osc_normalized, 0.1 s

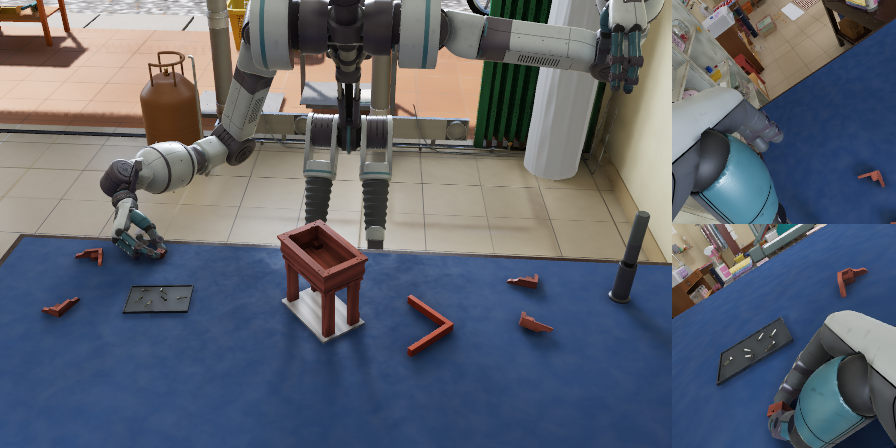R 476 -454 776, 31 80 -51, 92 -40 -6, 0, tips 21 45 153, 25 70 155, 9 53 87. L 505 555 1299, -1 1 -100, -100 0 1, 119, tips 21 14 152, 30 -130 154, 6 -130 154. Base. Camera 1868 103 1803, -83 -6 -55, -7 100 0

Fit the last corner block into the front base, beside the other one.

[0.000, -0.006, 0.045, 0.000, 0.000, 0.000, 1.00, 0.000, 0.000, 0.000, 0.000, 0.000, 0.000, 0.000, 0.002, -0.009, 0.000, 0.000, 0.000, 0.000, 0.000, 0.000, -1.00, 0.000, 0.000, 0.000, 0.000, 0.000, 0.000, 0.000, 0.000, 0.000, 0.000, 0.000, 0.000]
